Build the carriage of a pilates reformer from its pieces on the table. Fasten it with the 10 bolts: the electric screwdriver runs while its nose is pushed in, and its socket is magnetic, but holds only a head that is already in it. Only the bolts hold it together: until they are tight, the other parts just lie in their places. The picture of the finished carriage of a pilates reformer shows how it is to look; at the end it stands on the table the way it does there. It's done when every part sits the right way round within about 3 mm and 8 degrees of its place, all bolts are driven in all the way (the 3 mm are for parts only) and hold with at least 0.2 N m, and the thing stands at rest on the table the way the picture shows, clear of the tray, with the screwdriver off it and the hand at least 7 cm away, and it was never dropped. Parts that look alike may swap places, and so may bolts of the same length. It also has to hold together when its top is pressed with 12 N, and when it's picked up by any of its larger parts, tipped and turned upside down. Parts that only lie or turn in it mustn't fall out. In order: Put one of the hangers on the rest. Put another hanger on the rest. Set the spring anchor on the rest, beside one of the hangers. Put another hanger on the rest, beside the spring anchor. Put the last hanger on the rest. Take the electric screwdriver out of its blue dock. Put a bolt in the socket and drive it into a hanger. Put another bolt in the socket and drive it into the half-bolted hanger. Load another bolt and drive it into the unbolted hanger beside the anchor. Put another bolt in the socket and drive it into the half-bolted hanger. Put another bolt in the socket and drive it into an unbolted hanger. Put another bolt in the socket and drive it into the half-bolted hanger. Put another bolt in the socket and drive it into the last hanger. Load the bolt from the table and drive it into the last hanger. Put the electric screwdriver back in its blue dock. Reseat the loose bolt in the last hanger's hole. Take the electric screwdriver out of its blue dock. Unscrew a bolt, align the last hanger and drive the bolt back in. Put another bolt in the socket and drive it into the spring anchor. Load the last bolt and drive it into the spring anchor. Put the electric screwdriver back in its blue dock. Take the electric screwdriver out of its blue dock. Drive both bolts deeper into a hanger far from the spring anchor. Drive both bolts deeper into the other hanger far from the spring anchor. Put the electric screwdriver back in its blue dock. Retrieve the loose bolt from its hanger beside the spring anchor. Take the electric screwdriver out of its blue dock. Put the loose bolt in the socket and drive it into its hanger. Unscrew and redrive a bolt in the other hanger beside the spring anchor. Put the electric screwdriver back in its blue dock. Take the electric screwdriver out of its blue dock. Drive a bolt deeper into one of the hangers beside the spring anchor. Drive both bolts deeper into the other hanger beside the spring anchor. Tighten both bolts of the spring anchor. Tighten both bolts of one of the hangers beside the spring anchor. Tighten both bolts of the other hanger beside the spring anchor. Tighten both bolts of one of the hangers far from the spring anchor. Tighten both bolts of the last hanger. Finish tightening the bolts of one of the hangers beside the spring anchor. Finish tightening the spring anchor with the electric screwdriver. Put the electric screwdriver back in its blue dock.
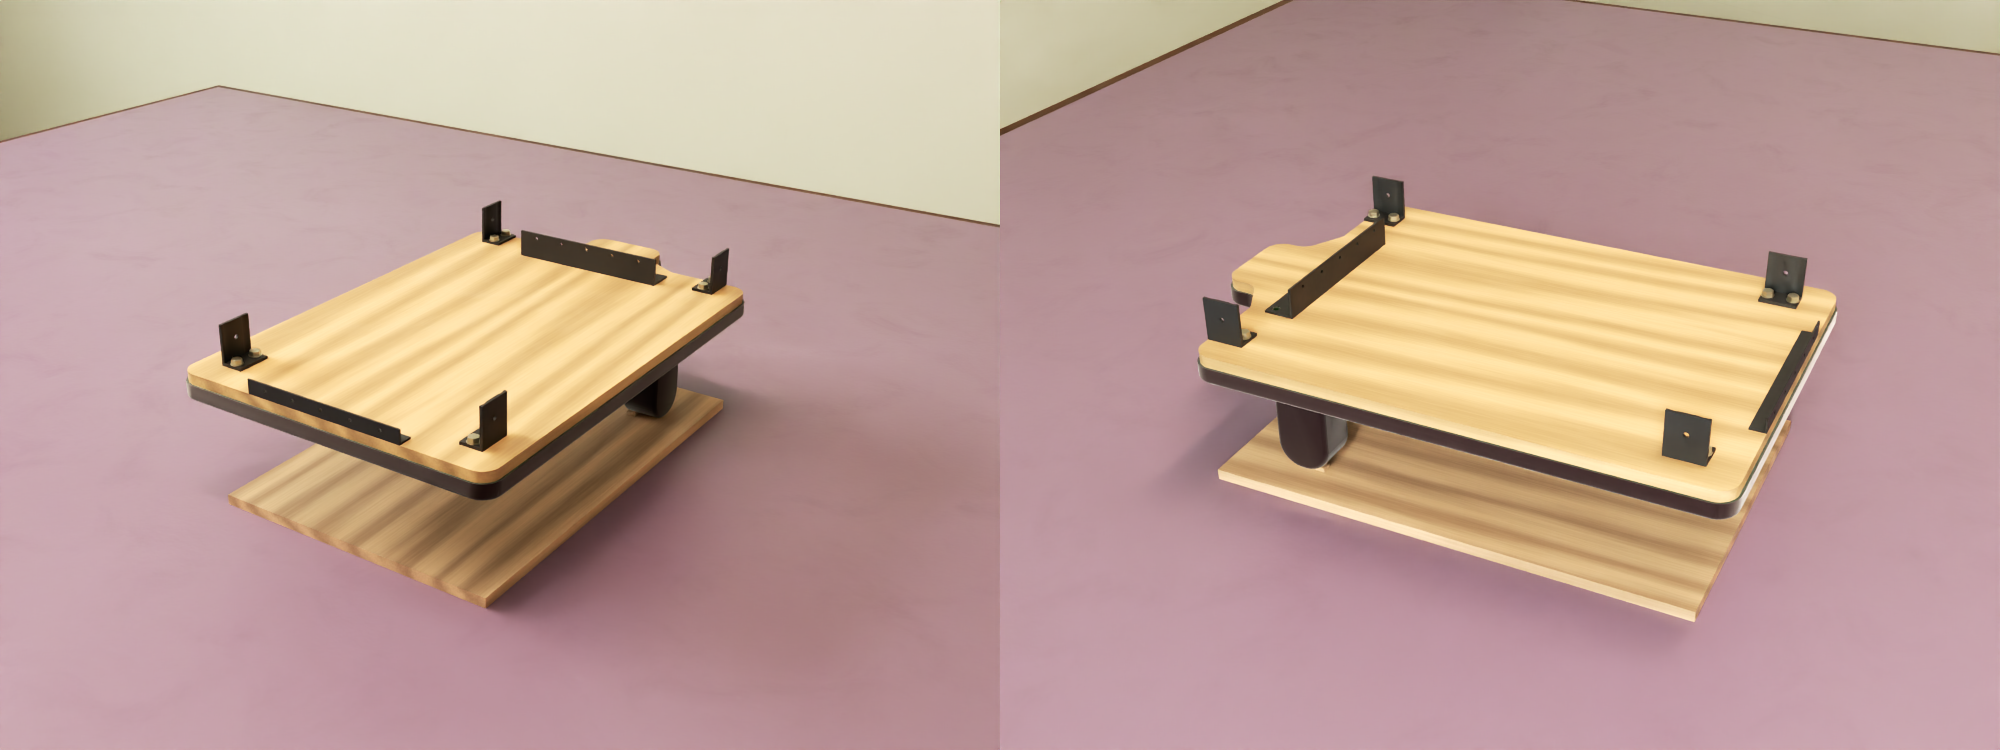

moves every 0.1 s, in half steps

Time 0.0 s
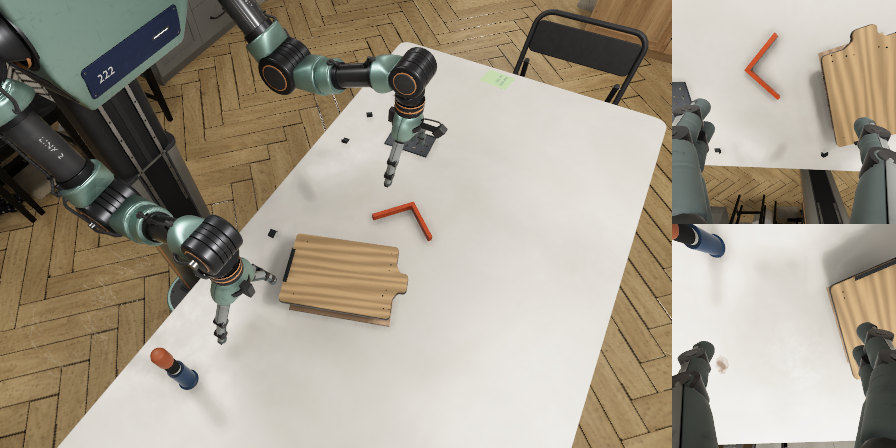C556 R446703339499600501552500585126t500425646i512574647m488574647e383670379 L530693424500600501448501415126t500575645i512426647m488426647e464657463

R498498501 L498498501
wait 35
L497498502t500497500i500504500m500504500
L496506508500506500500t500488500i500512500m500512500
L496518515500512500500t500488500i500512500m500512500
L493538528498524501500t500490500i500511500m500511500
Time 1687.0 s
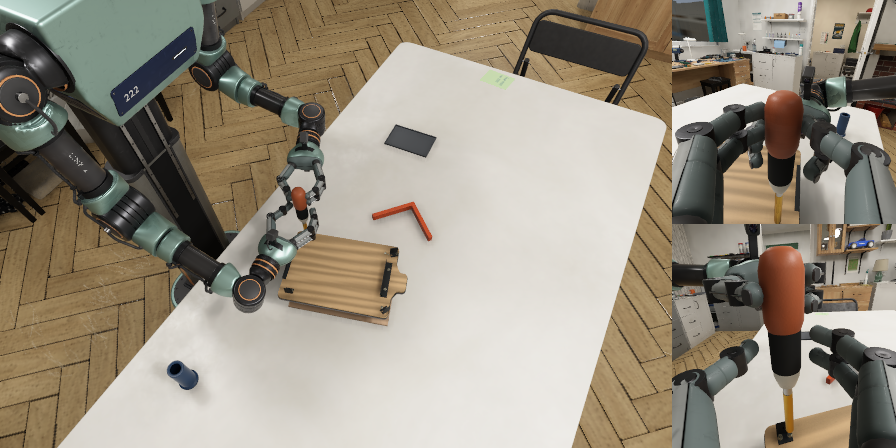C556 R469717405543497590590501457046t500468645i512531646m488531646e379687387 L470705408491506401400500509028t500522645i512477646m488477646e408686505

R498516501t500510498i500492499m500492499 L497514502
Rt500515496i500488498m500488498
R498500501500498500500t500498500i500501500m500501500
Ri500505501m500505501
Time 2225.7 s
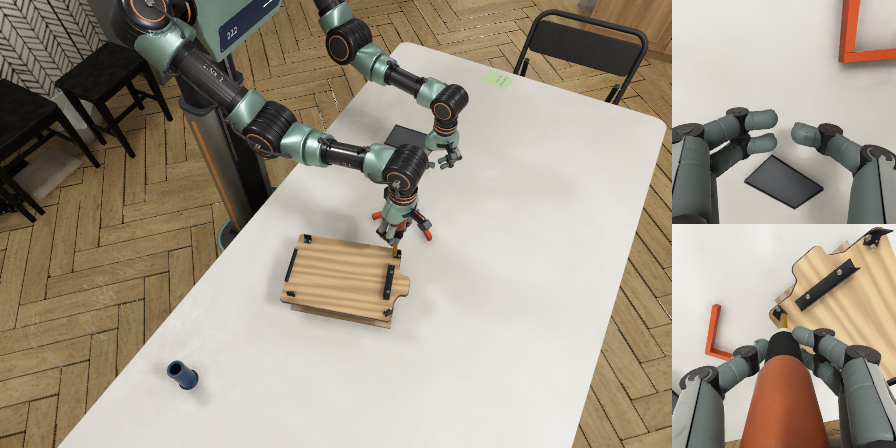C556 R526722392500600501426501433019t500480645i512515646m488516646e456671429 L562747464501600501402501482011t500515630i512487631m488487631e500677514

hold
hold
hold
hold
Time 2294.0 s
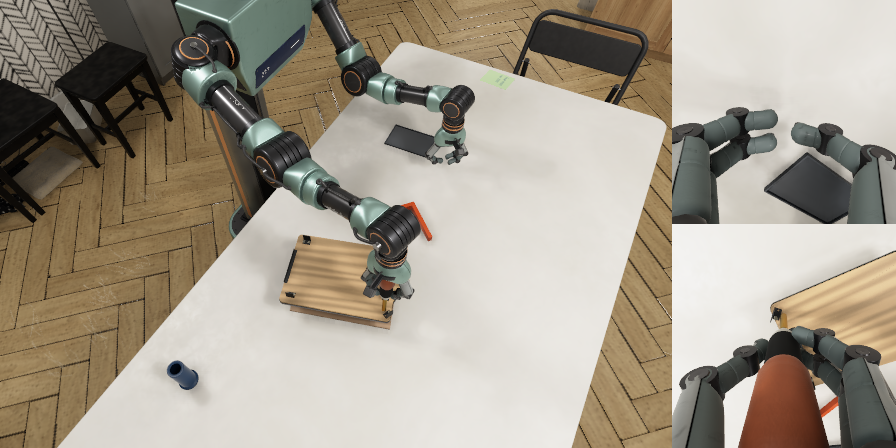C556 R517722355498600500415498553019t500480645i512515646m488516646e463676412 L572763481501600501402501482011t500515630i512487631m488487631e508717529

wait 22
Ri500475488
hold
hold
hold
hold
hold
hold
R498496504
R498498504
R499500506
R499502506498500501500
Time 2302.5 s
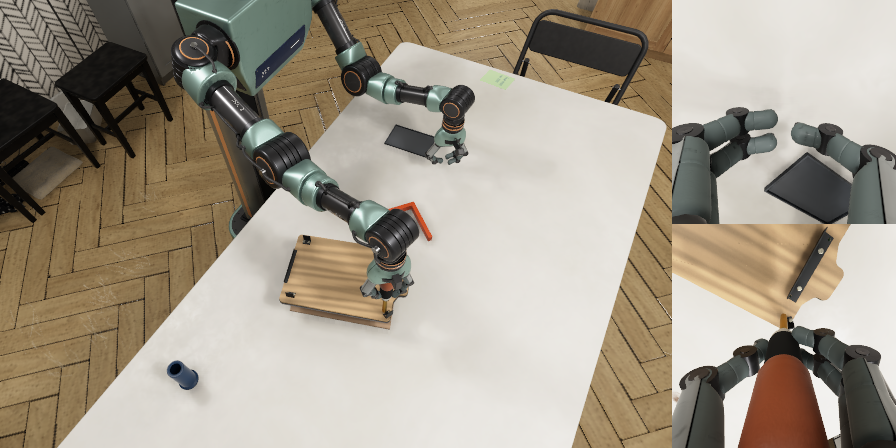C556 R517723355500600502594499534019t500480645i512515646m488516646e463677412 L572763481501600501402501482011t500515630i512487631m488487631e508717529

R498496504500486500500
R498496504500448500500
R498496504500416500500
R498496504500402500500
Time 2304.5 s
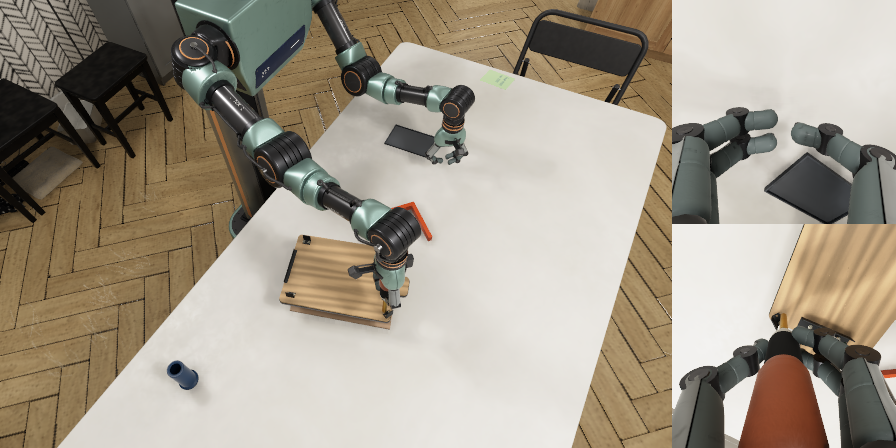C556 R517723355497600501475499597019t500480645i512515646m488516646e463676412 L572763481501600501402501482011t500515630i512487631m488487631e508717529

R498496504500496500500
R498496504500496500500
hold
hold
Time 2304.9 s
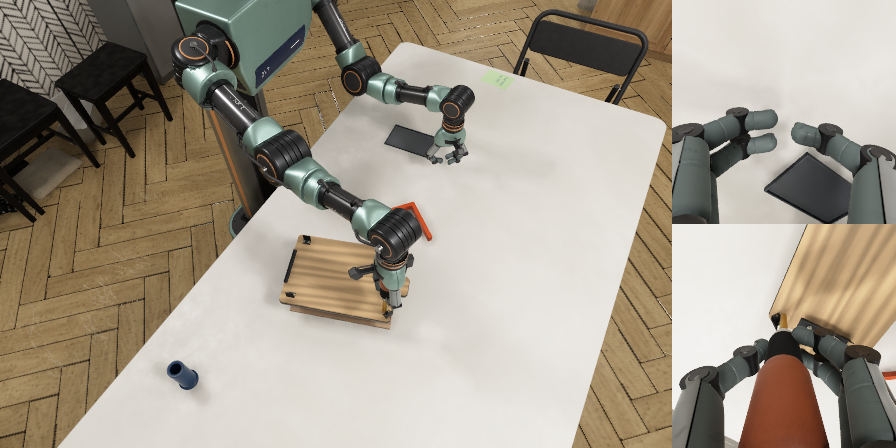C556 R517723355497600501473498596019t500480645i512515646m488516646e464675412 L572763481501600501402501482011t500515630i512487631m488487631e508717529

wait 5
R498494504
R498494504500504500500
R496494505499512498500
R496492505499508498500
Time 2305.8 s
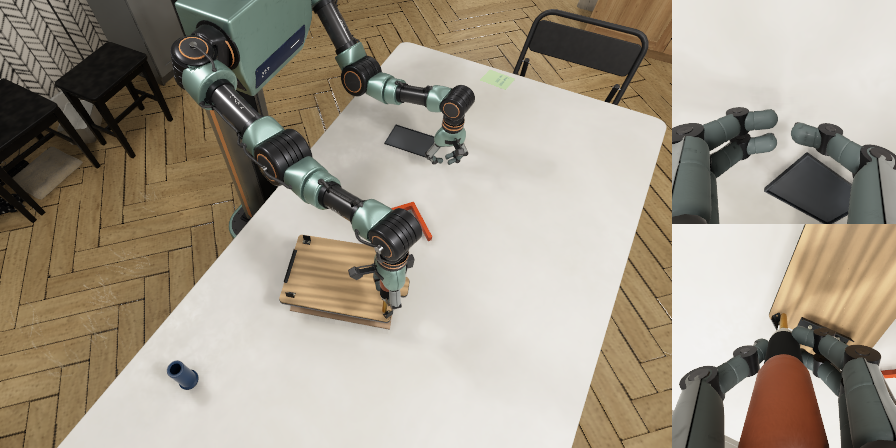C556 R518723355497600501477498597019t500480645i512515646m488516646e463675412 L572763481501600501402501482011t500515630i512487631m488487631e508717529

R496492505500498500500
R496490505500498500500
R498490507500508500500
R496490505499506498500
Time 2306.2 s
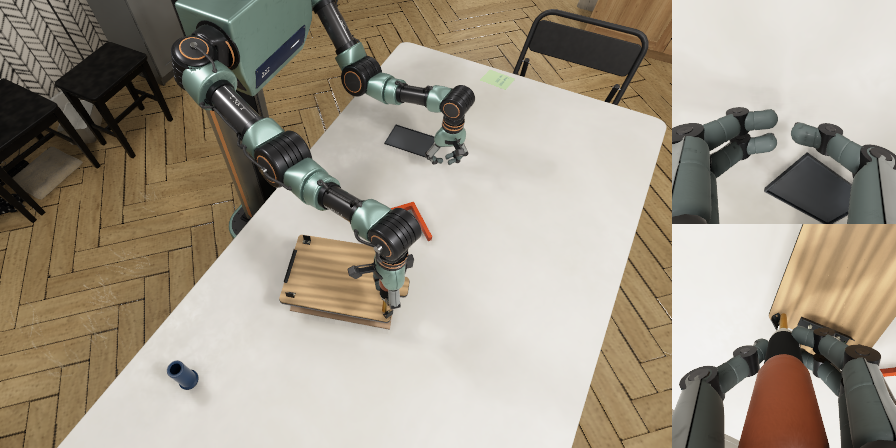C556 R517723355497600501478498598019t500480645i512515646m488516646e463676412 L572763481501600501402501482011t500515630i512487631m488487631e508717529

R498490504499496498500
R496494505
R498494507500502500500
hold
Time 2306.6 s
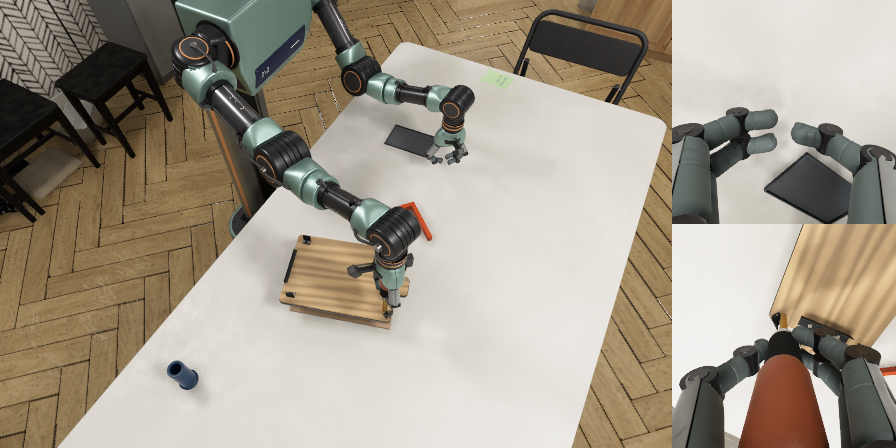C556 R517722355498600501478499597019t500480645i512515646m488516646e463676412 L572763481501600501402501482011t500515630i512487631m488487631e508717529

R498494504500500500500
hold
hold
hold
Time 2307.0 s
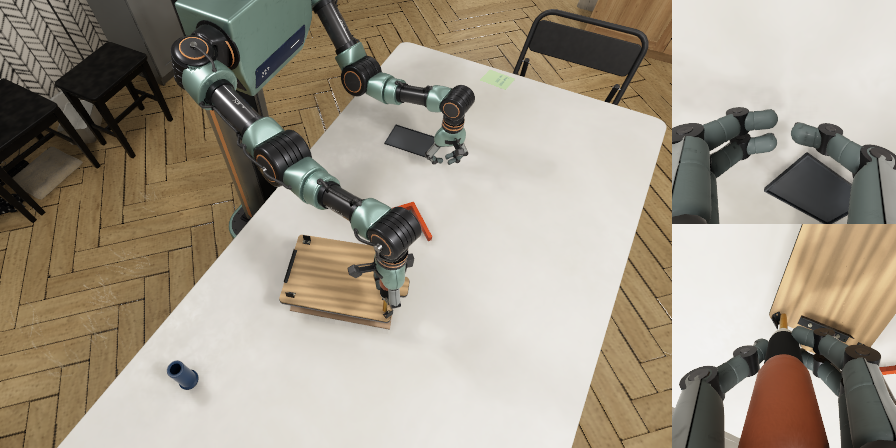C556 R518722355498600501478498597019t500480645i512515646m488516646e463675412 L572763481501600501402501482011t500515630i512487631m488487631e508717529

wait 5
R496494505
R496492505
hold
R498492507
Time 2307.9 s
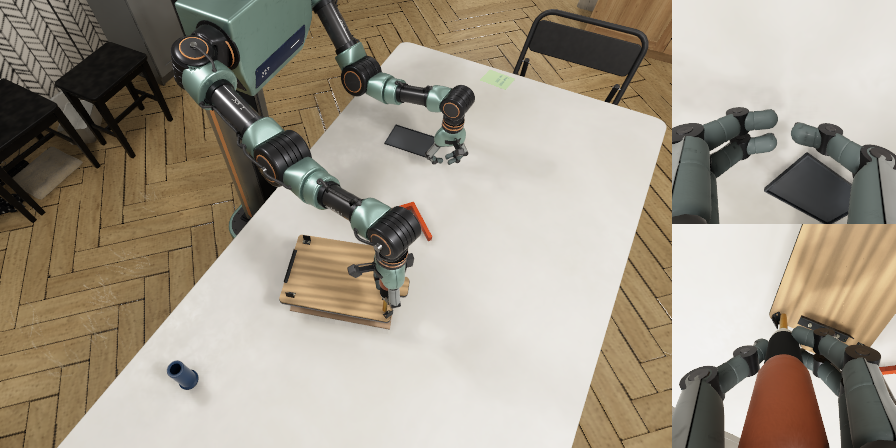C556 R517722355498600501478499597019t500480645i512515646m488516646e463675412 L572763481501600501402501482011t500515630i512487631m488487631e508717529

R498492507
hold
hold
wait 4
R496494505498504501500
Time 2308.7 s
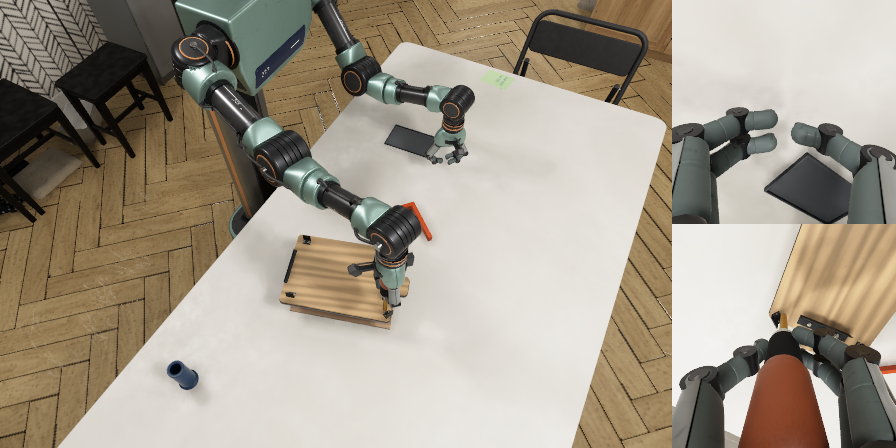C556 R518722355498600501478499598019t500480645i512515646m488516646e463675412 L572763481501600501402501482011t500515630i512487631m488487631e508717529

R496494505498540501500
R496496505500580500500
R495496504500606500500
R495494504500612500500
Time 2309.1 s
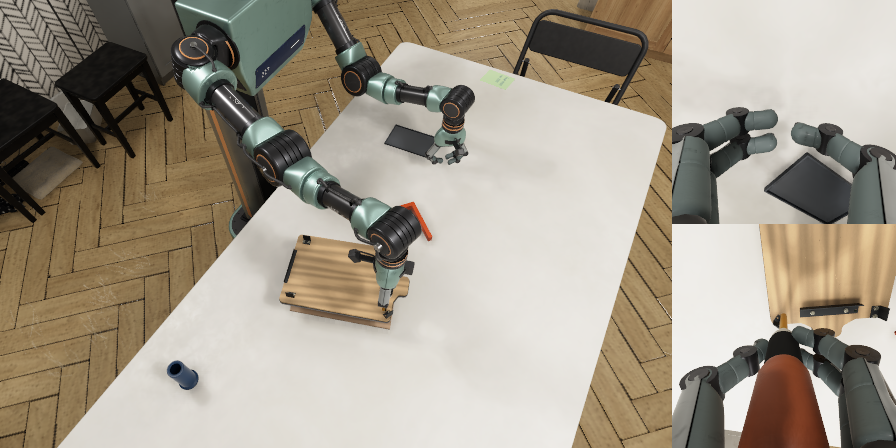C556 R517722355498600502534499594019t500480645i512515646m488516646e463675412 L572763481501600501402501482011t500515630i512487631m488487631e508717529

R496494505500610500500
R498494507500610500500
R496496505500610500500
R496494505500612500500
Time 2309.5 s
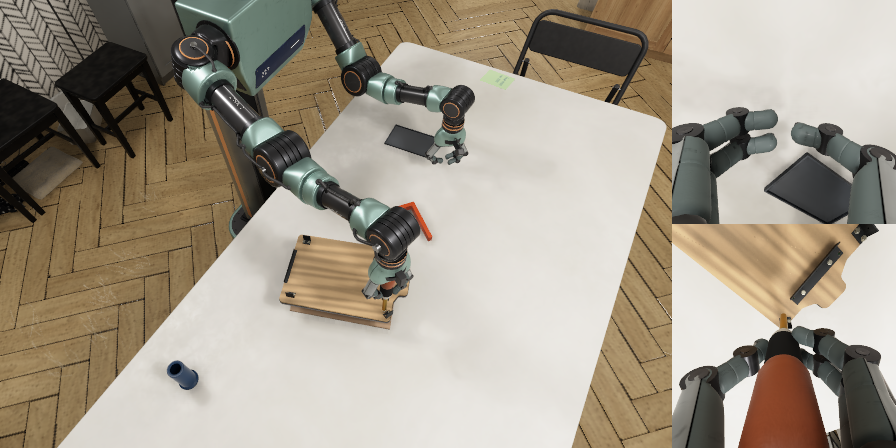C556 R517722355500600503590499544019t500480645i512515646m488516646e463675412 L572763481501600501402501482011t500515630i512487631m488487631e508717529

R496496505500610500500
R496496505500612500500
R496496505500612500500
R498494504500612500500
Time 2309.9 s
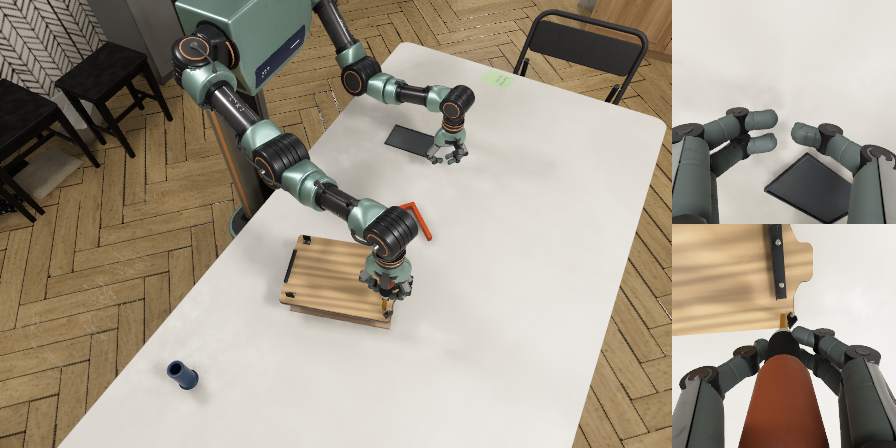C556 R517722356501600502594499467019t500480645i512515646m488516646e462677412 L572763481501600501402501482011t500515630i512487631m488487631e508717529

R498494504498610501500
R498494504498610501500
R499496506499612498500
R498496504499612498500
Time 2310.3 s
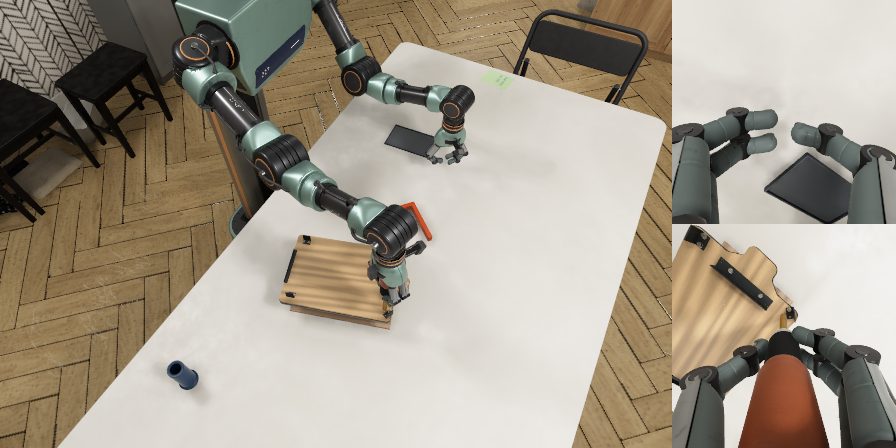C556 R518722356502600500544499410019t500480645i512515646m488516646e462678412 L572763481501600501402501482011t500515630i512487631m488487631e508717529

R498496504500612500500
R498494504500612500500
R499494506500610500500
R498496504500610500500
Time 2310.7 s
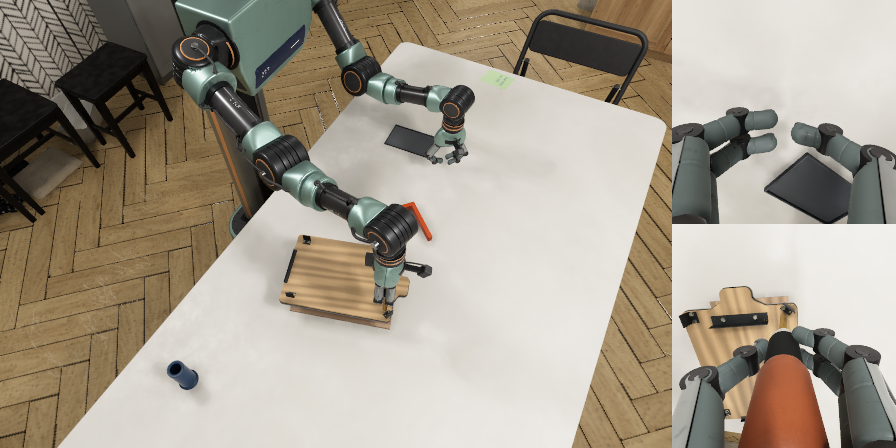C556 R518722356501600499468499405019t500480645i512515646m488516646e462679412 L572763481501600501402501482011t500515630i512487631m488487631e508717529

R498496504500612500500
R498494504498612501500
R498494504498612501500
R498494504500612500500
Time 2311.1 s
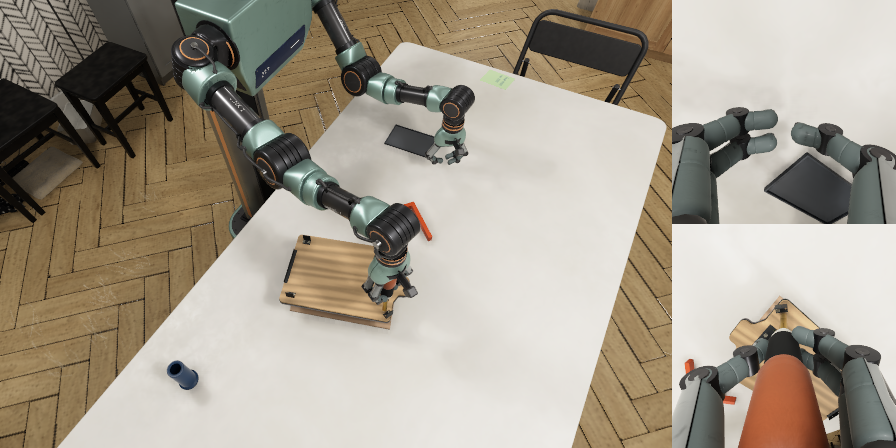C556 R518722355499600498410498456019t500480645i512515646m488516646e463678412 L572763481501600501402501482011t500515630i512487631m488487631e508717529

R496496505499612498500
R496494505499612498500
R498496504500612500500
R498494504500606500500
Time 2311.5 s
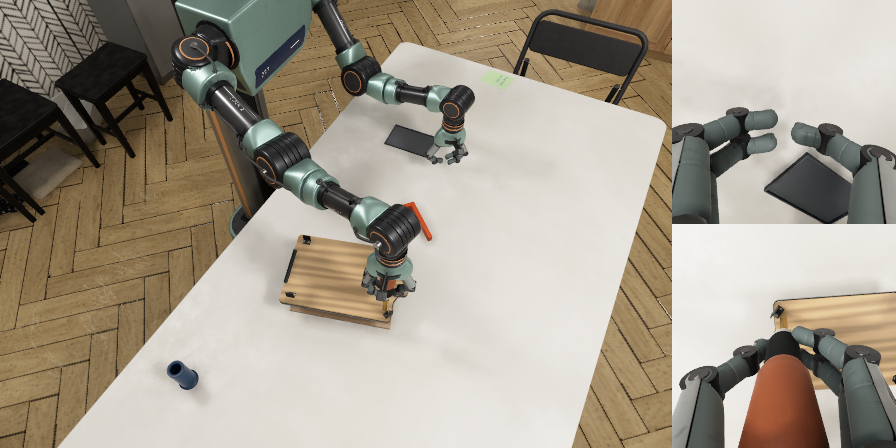C556 R518722355498600499405499533019t500480645i512515646m488516646e463677412 L572763481501600501402501482011t500515630i512487631m488487631e508717529

R498494504500572500500
R496496505500530500500
hold
hold
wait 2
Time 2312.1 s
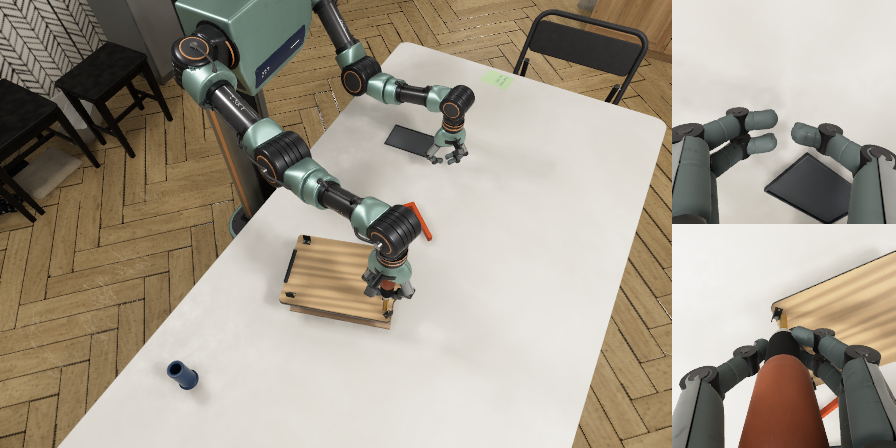C556 R518722355498600499415499553019t500480645i512515646m488516646e463676412 L572763481501600501402501482011t500515630i512487631m488487631e508717529

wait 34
R498496504
R498500504
R496502505
R496502505
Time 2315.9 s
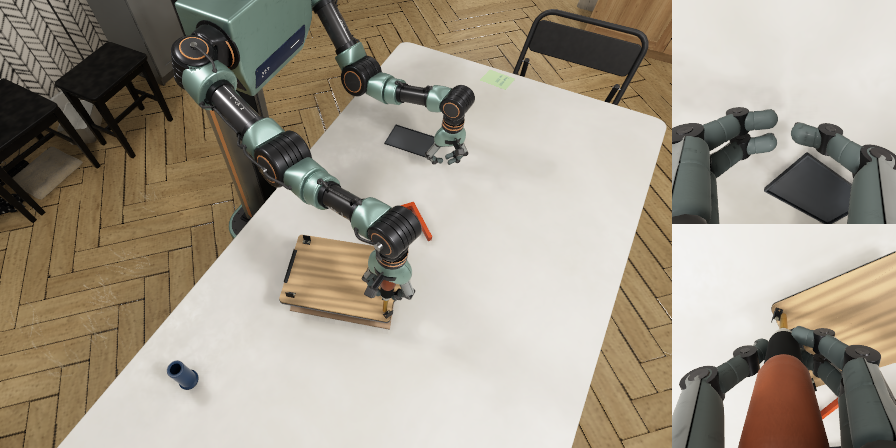C556 R518722355498600499415499553019t500480645i512515646m488516646e463676412 L572763481501600501402501482011t500515630i512487631m488487631e508717529

R496500505
Rt500531483
hold
hold
R498498504
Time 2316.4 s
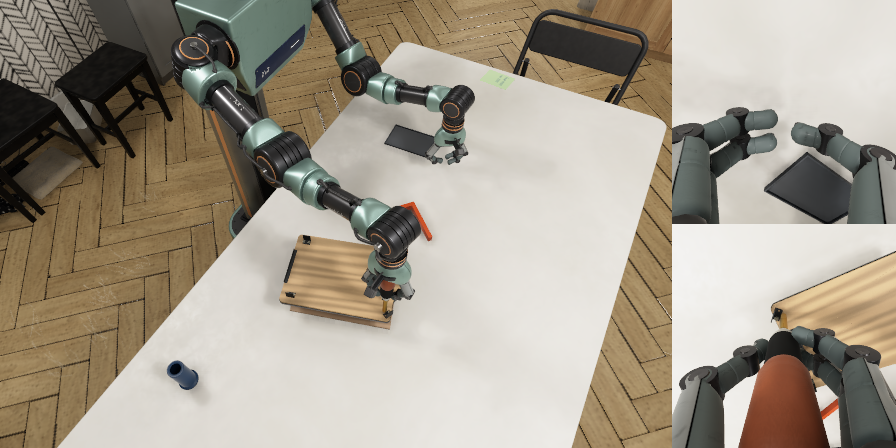C556 R518723355498600499415499553019t500480645i512515646m488516646e463677412 L572763481501600501402501482011t500515630i512487631m488487631e508717529

hold
hold
hold
hold
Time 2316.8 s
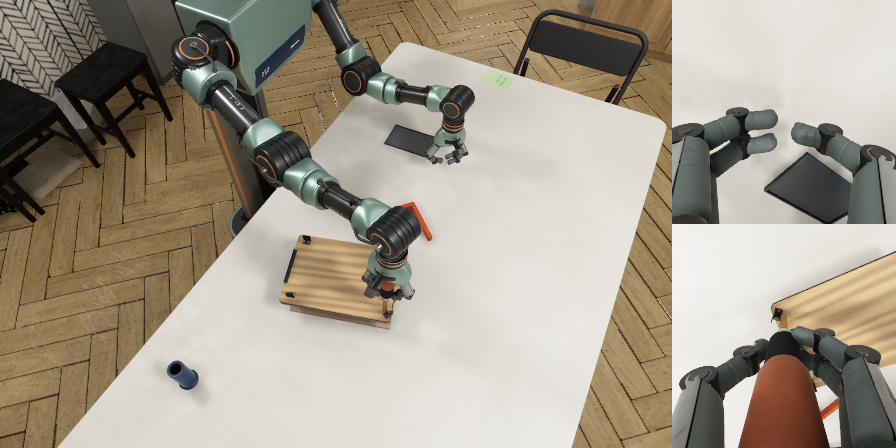C556 R518723355498600499415499553019t500480645i512515646m488516646e463676412 L572763481501600501402501482011t500515630i512487631m488487631e508716529

hold
hold
R498498504498494501500
R498498504498464501500
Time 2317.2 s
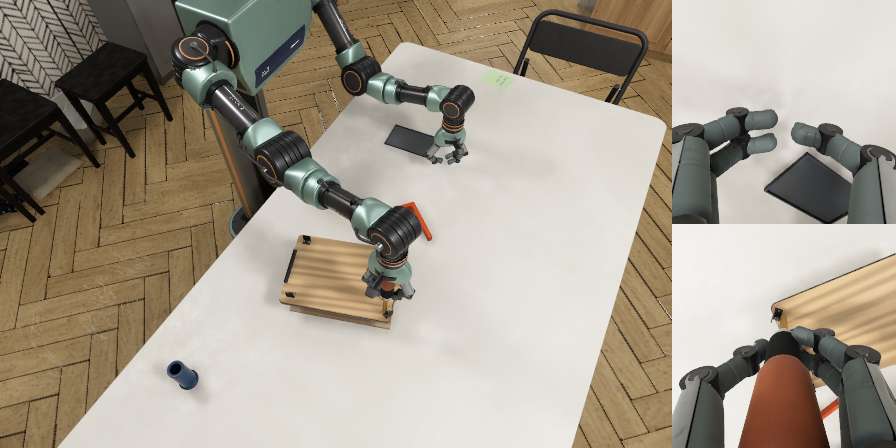C556 R518723355497600499413498550019t500480645i512515646m488516646e463676412 L572763481501600501402501482011t500515630i512487631m488487631e508716529

R496498505500434500500
R495498504500420500500
R497498502500418500500
R498498504500418500500
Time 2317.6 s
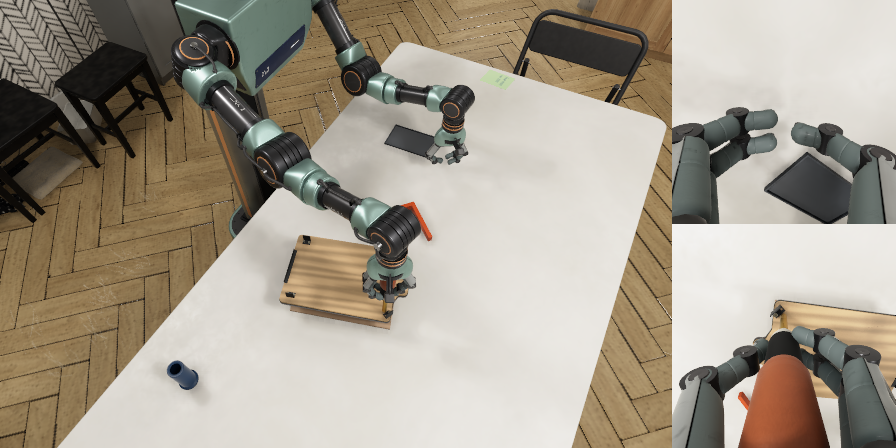C556 R518723355498600498400498496019t500480645i512515646m488516646e463678412 L572763481501600501402501482011t500515630i512487631m488487631e508716529

R498496504500416500500
R498496504500416500500
R498496504499424498500
R498498504499450498500
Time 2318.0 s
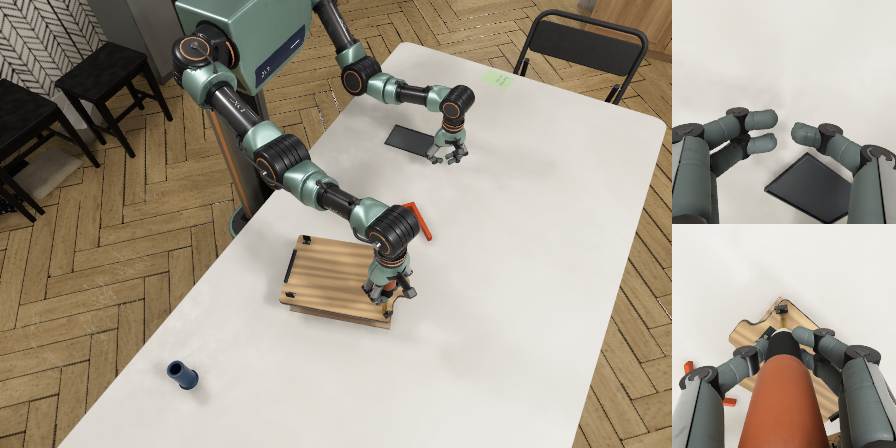C556 R518723355500600497417498444019t500480645i512515646m488516646e463679412 L572763481501600501402501482011t500515630i512487631m488487631e508716529

hold
R498498504
hold
hold
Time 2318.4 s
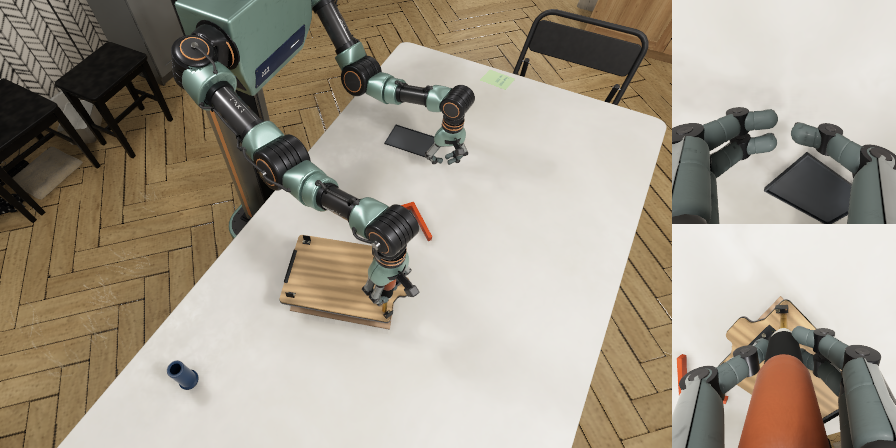C556 R518723355500600497419498441019t500480645i512515646m488516646e462679412 L572763481501600501402501482011t500515630i512487631m488487631e508716529

hold
R498496504500512500500
R498496504500542500500
R498496504500570500500
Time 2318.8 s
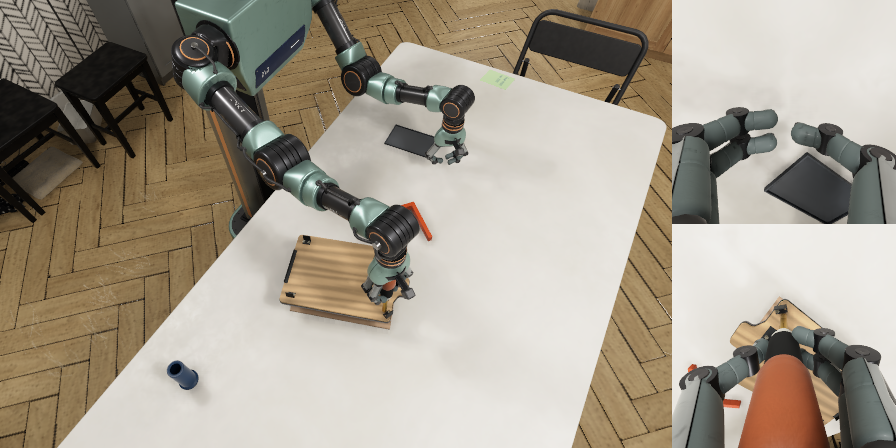C556 R518723355499600498409498458019t500480645i512515646m488516646e463679412 L572763481501600501402501482011t500515630i512487631m488487631e508716529

R498498504500582500500
R498498504500584500500
R498498504500584500500t500531484
R498498504500582500500
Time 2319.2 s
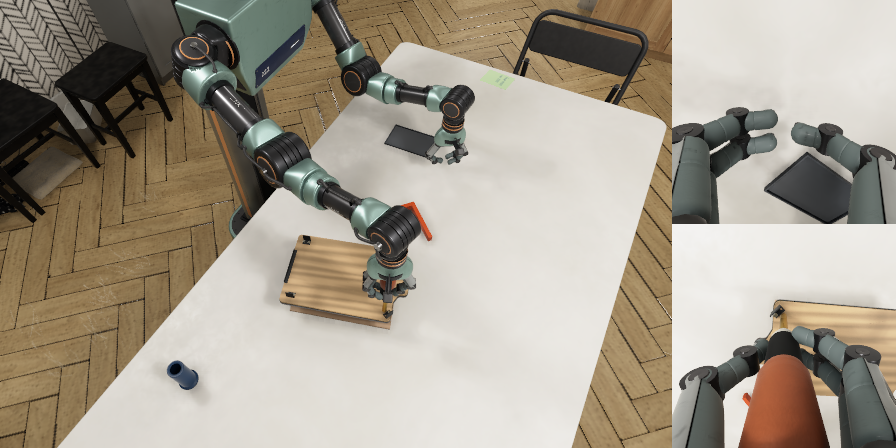C556 R518723355498600498401498515019t500480645i512515646m488516646e463677412 L572763481501600501402501482011t500515630i512487631m488487631e508716529

R498496504500584500500
R498494504499572498500
R498494504499540498500
hold
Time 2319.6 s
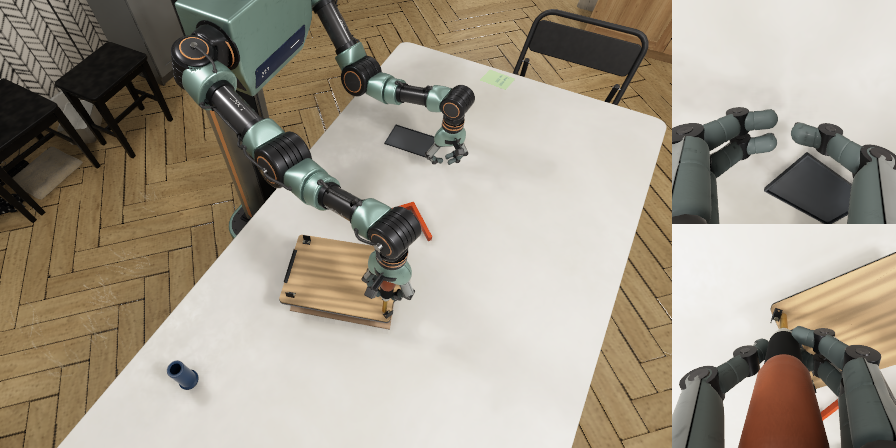C556 R518723355498600499415498553019t500480645i512515646m488516646e463677412 L572763481501600501402501482011t500515630i512487631m488487631e508717529

R498494504500502500500
hold
hold
hold
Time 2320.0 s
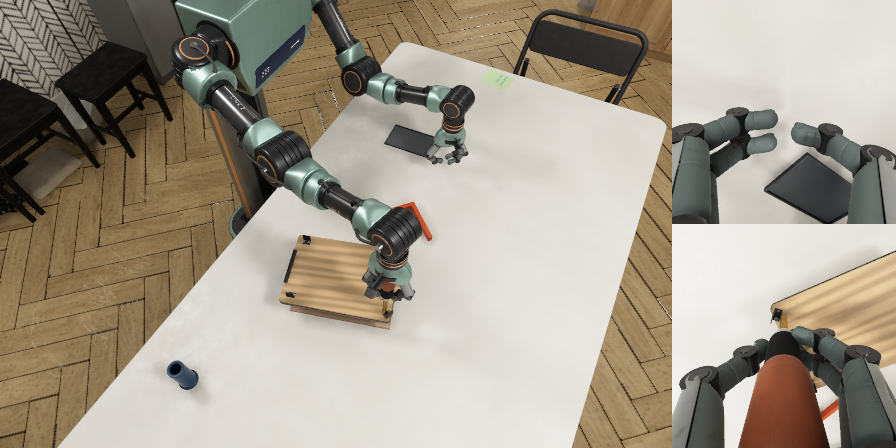C556 R518723355497600499415498553019t500480645i512515646m488516646e463676412 L572763481501600501402501482011t500515630i512487631m488487631e508717529

R496494505499482498500
R496496505499444498500
R498496504500414500500
R498496504500402500500
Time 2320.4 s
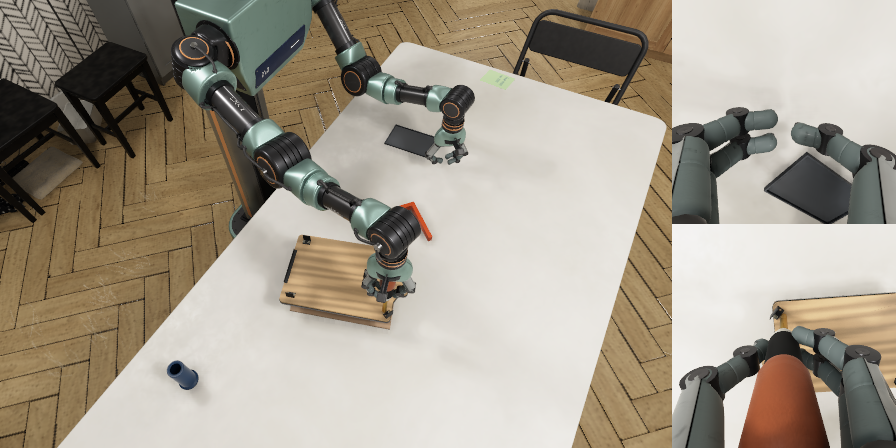C556 R518723355498600498401498513019t500480645i512515646m488516646e463677412 L572763481501600501402501482011t500515630i512487631m488487631e508717529

R498496504499398498500
R496496505499400498500
R498496504500398500500
R498496504500396500500
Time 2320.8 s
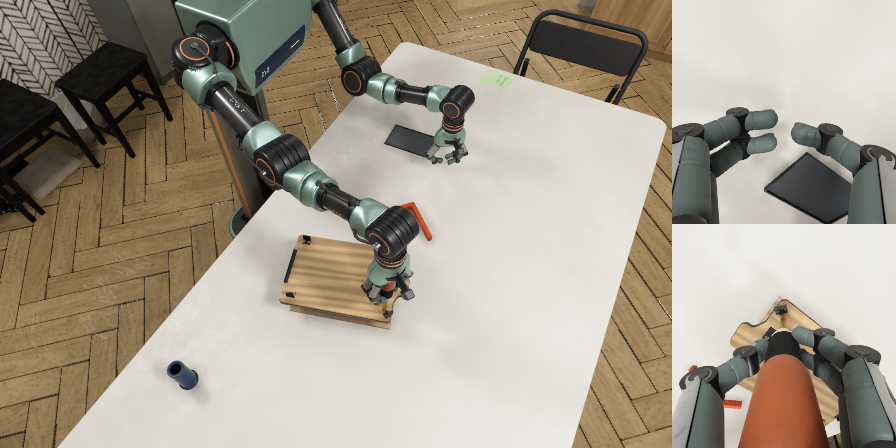C556 R518723355500600498416499445019t500480645i512515646m488516646e463679412 L572763481501600501402501482011t500515630i512487631m488487631e508717529

R498496504499418498500
R498496504499456498500
hold
hold
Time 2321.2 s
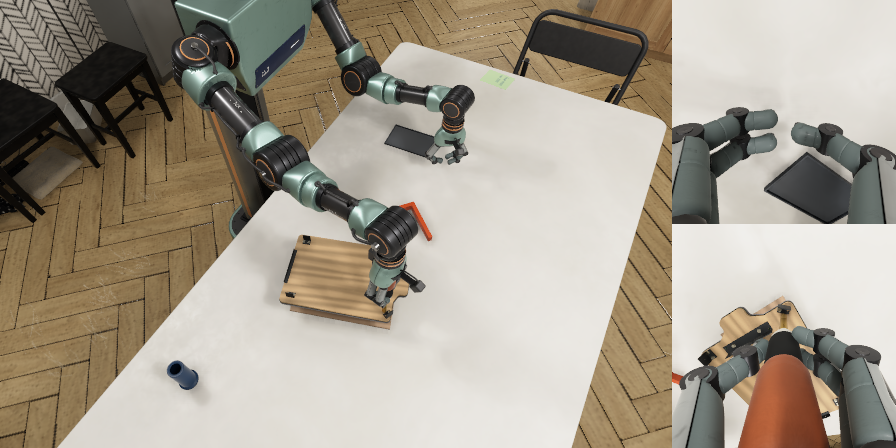C556 R518723355501600498435499424019t500480645i512515646m488516646e462679412 L572763481501600501402501482011t500515630i512487631m488487631e508716529

hold
R498496504500498500500
R498496504500472500500
R498496504499434498500
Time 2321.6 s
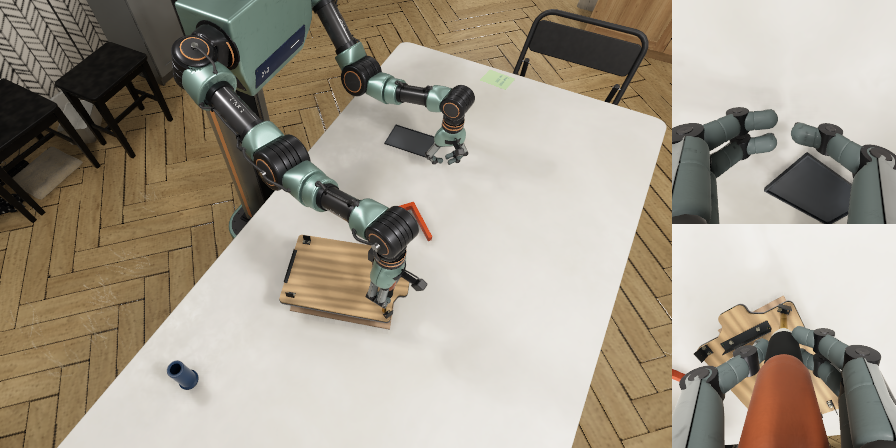C556 R518723355501600498446499416019t500480645i512515646m488516646e462679412 L572763481501600501402501482011t500515630i512487631m488487631e508716529

R498496504499408498500
R496496505499400498500
R498496504500398500500
R498496504500400500500
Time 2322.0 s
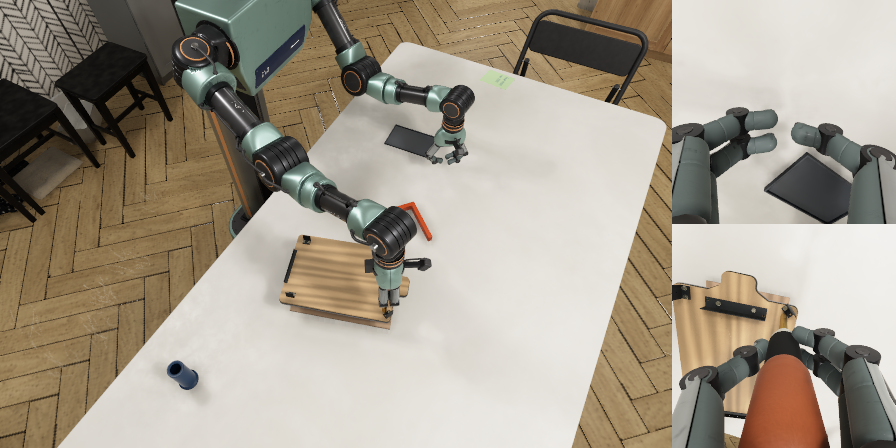C556 R518723355502600499513499401019t500480645i512515646m488516646e462680412 L572763481501600501402501482011t500515630i512487631m488487631e508716529

R499496506500398500500
R496496505499398498500
R498496504500426500500
R498496504500466500500
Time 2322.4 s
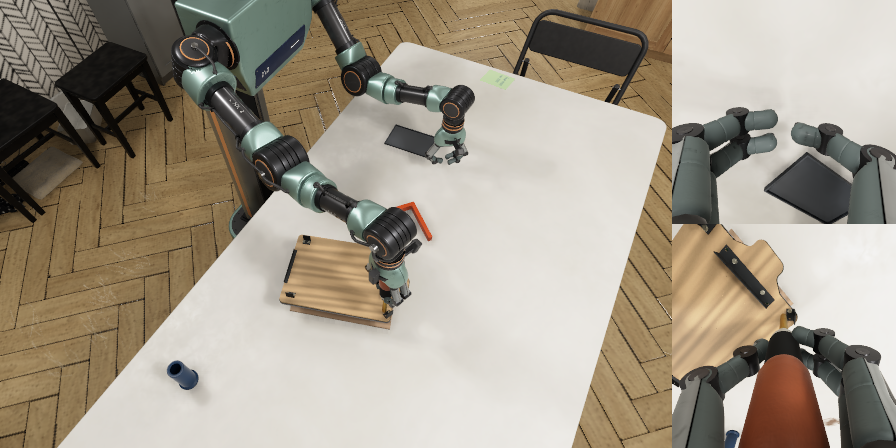C556 R518723355502600501566499425019t500480645i512515646m488516646e462679412 L572763481501600501402501482011t500515630i512487631m488487631e508717529

hold
hold
hold
R498496504502496499500
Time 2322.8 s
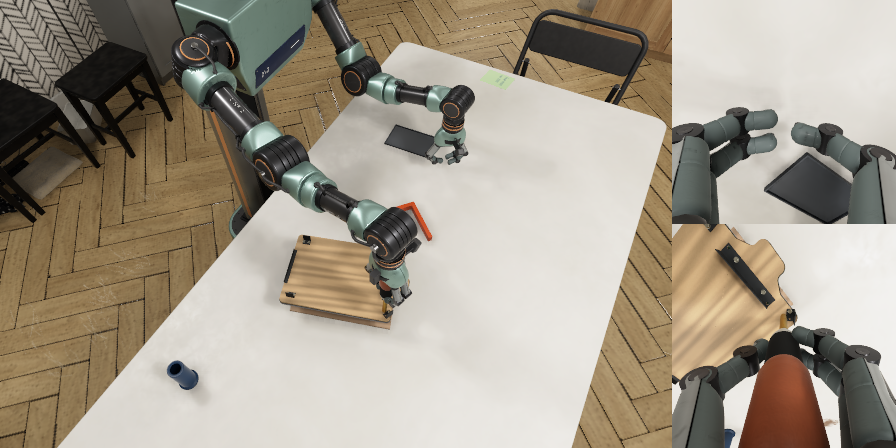C556 R518723356502600500567499426019t500480645i512515646m488516646e462679412 L572763481501600501402501482011t500515630i512487631m488487631e508717529

R498496504502464499500
R496496505500426500500
R496496505499404498500
R498496504499400498500
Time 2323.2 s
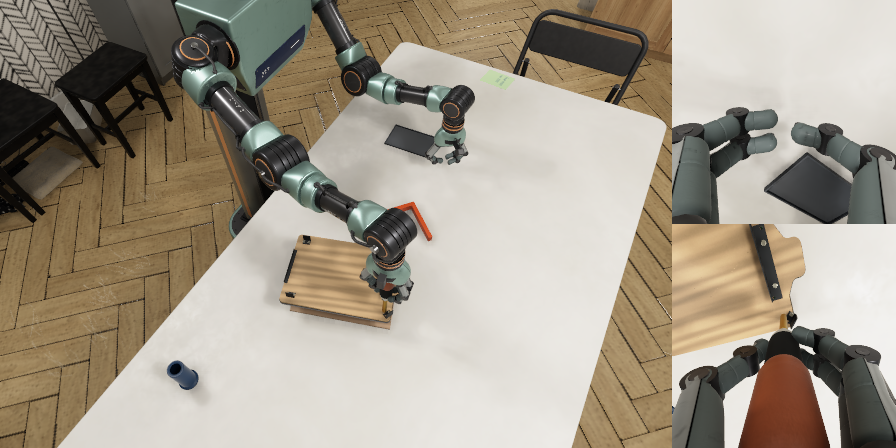C556 R517723355502600502595499468019t500480645i512515646m488516646e462678412 L572763481501600501402501482011t500515630i512487631m488487631e508717529

R498496504500398500500
R498496504500398500500
R498496504500398500500
R498498504500404500500
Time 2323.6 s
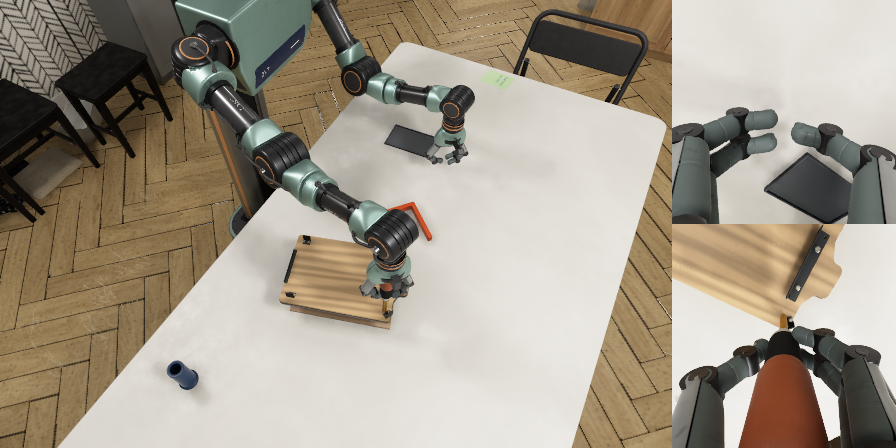C556 R517723355500600503593499538019t500480645i512515646m488516646e463676412 L572763481501600501402501482011t500515630i512487631m488487631e508717529

R498498504500436500500
R496498505500472500500
hold
hold
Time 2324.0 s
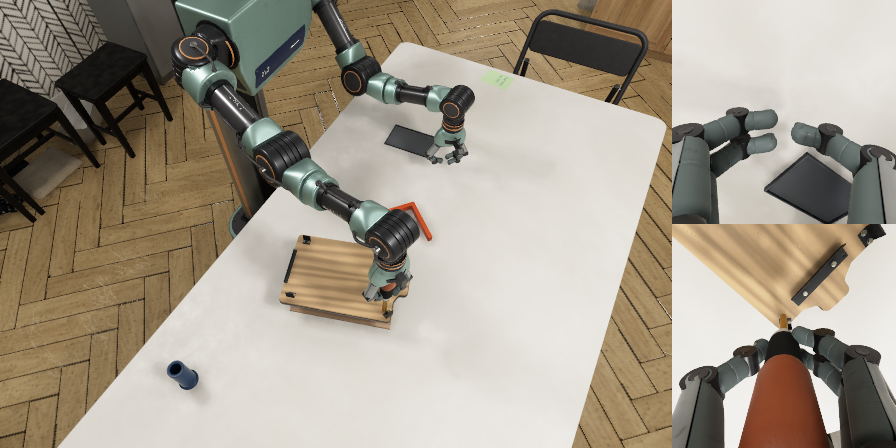C556 R517723355499600503583499556019t500480645i512515646m488516646e463676412 L572763481501600501402501482011t500515630i512487631m488487631e508716529

hold
R498496504500494500500
R498496504500466500500
R498496504500432500500
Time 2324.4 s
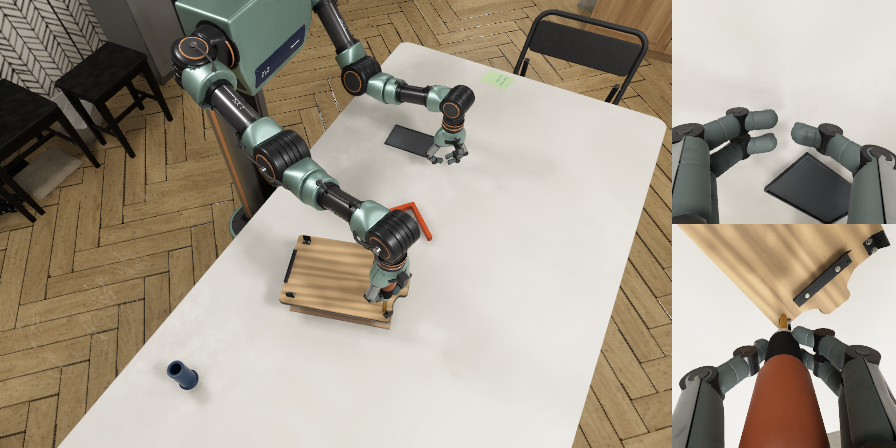C556 R517723355499600503574499567019t500480645i512515646m488516646e463675412 L572763481501600501402501482011t500515630i512487631m488487631e508716529

R496496505500414500500
R496496505499410498500
R496496505499412498500
R498496504500412500500
